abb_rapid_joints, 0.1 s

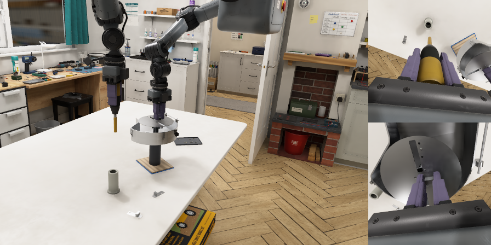R joints 70 4 -114 87 -64 -18 22, 352 17 231, 0 0 -100, -48 -88 0, 17. L joints 95 58 -120 119 -66 -10 -15, 374 298 364, 0 0 -100, 28 -96 0, 36. Torso joints 688. Base. Camera -260 1127 652, 38 -86 -33, -91 -42 6
T_ROB_R: MoveAbsJ [70.3,3.6,-114.1,86.7,-63.6,-18.1,21.8], vmax, fine, tool0;
T_ROB_R: g_MoveTo 17.4;
T_ROB_L: MoveAbsJ [94.6,58.2,-120.3,119.1,-65.7,-9.9,-15.4], vmax, fine, tool0;
T_ROB_L: g_MoveTo 36.2;
Set_torso [687.8];
Set_base [0.0,0.0,0.0];

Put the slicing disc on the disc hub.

T_ROB_R: MoveAbsJ [69.5,3.2,-114.6,85.4,-62.8,-18.4,21.0], vmax, fine, tool0;
T_ROB_R: g_MoveTo 10.4;
T_ROB_L: MoveAbsJ [94.7,58.3,-120.3,119.1,-65.7,-9.7,-15.5], vmax, fine, tool0;
T_ROB_L: g_MoveTo 27.4;
Set_base [-0.1,0.0,0.0];
